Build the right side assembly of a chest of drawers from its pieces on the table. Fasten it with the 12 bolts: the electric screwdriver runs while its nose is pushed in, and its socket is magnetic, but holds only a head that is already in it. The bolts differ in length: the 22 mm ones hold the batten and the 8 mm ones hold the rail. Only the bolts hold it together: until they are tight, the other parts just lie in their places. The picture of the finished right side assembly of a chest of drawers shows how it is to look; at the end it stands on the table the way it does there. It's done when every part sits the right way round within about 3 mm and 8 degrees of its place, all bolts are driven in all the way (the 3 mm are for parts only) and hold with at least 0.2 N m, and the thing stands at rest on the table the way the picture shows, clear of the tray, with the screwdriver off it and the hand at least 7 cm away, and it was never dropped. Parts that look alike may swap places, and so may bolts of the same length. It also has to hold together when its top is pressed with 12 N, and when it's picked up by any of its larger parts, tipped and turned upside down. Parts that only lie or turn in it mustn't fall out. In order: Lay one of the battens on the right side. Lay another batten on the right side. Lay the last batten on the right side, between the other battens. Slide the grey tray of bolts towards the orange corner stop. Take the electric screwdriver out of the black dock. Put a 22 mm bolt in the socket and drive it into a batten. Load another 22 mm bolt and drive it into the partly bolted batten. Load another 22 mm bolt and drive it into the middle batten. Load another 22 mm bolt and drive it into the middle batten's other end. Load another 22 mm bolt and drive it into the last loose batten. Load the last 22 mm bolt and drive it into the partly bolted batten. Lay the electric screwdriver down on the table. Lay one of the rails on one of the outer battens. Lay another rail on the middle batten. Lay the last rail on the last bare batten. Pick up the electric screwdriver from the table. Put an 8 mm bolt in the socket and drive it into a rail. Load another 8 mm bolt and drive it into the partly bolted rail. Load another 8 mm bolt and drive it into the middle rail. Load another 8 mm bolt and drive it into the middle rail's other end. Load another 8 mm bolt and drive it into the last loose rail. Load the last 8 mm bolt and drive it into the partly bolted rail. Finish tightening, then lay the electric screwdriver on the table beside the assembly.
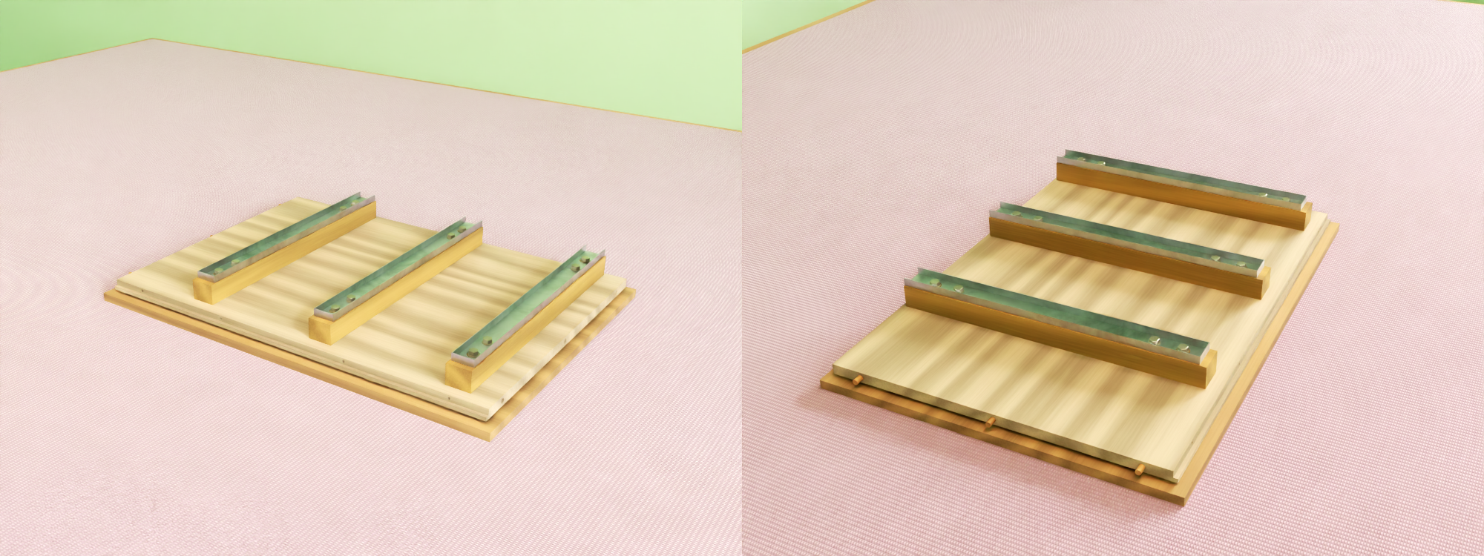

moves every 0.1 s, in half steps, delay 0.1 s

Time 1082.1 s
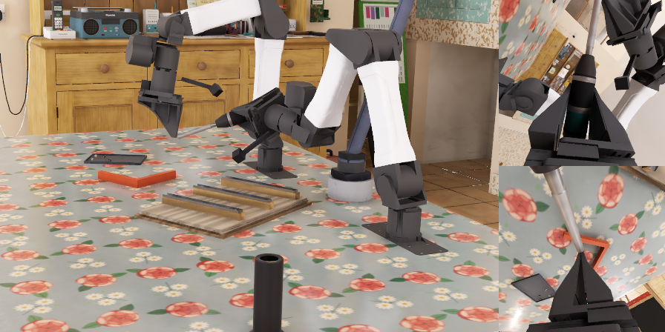C513 R456594723490598484492483402001 L495574724447483583470412463034

hold
hold
hold
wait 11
R525496502503498482500 L493478491508494506500
R540496504509494465500 L483488484506488502500
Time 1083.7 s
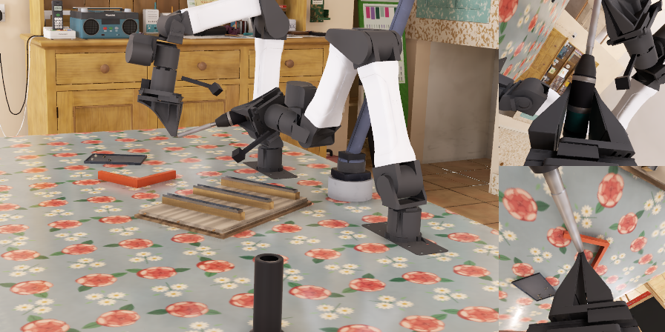C513 R456594723490598484492483402001 L495574724447482583471412462034

R548498505512490451500 L480492481504484502500
R550496506518486442500
R549492508507490447500 L483490484
R549488508488498458500
R547486507469506470500
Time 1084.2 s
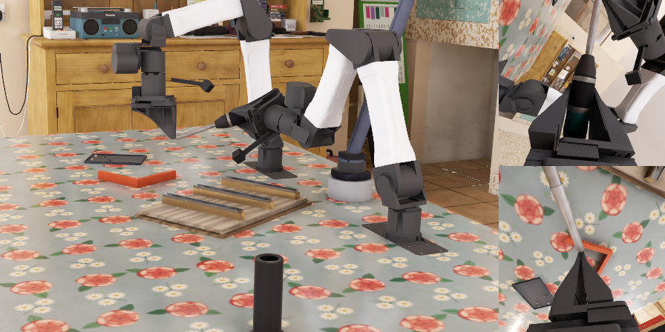C513 R456595722508599490493490401001 L495575724445483582471412463034

R547484502456512477500
R541484496449514483500
R534484491443514487500
R530484487444514489500
R529482484446512490500
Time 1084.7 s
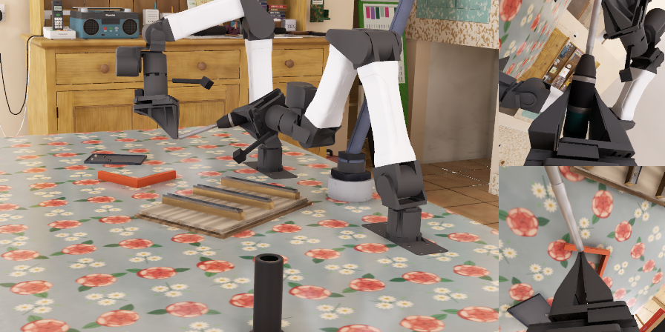C513 R458595724509593465482467407001 L495575725447483583470412463034

R526482485456508490500
R526482485467504490500
R525482487
hold
hold
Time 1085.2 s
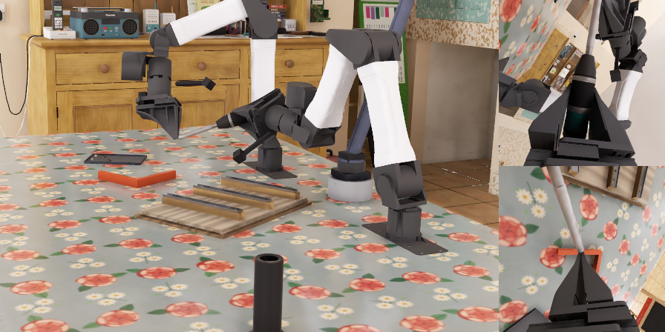C513 R457595723505585448477450416001 L495575724446483583470412463034

hold
hold
R529486493493498486500
hold
hold
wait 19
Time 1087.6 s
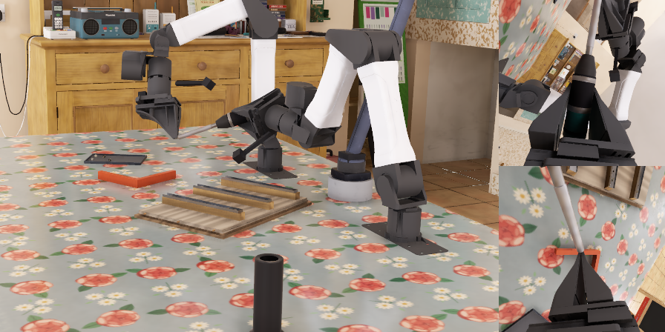C513 R457595723504585447478449417001 L495575724446483582471412463034

hold
hold
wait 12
R519490495496500490500 L487478486507490505500
R501496498498500499500 L498468495509496508500
R491498501500500504526 L503462499511500509500
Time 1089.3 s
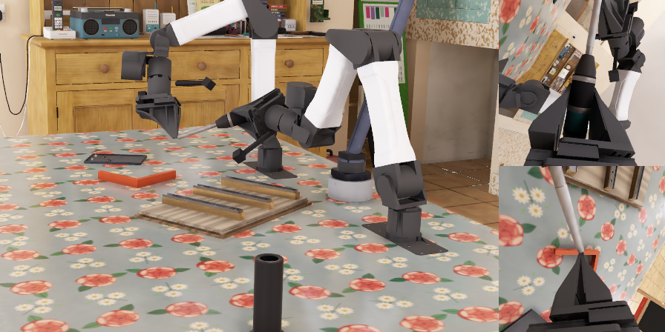C513 R457595722504584446479448417000 L495574724446483582471412463034

L504462500
R491498501
L503462497511500509500
R499496502 L498464495
R506492507501502498500 L497466492
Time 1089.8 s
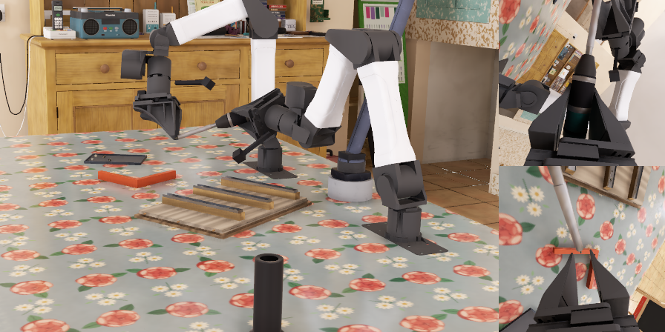C513 R456594722503584446480448417026 L495574725446483583471412463034

R507486509502500496500 L495466491509498508500
R504480510502498494500
R497476503502494496503 L496466494510498507500
R488476493501488498500 L492464492512498503500
R480480476500482500493 L484464491511498494500
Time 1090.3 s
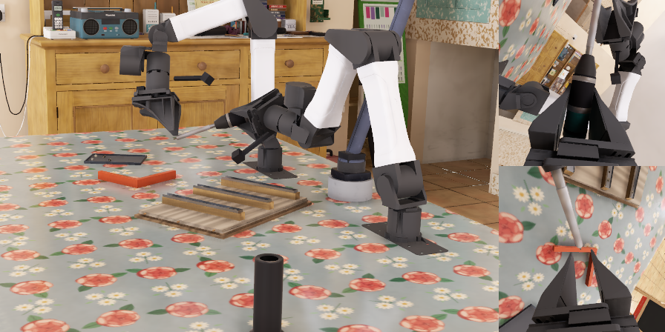C513 R455591723504584447480448417029 L495574724446483582471412463034

R468486458497476501500 L472466490511498485500
R462494440497472503495 L461468485511496474500
R460500426494470504500 L451476481509494465500
R462504416493470506497 L450484474506492455500
R466504412491470505500 L452488469506490450500
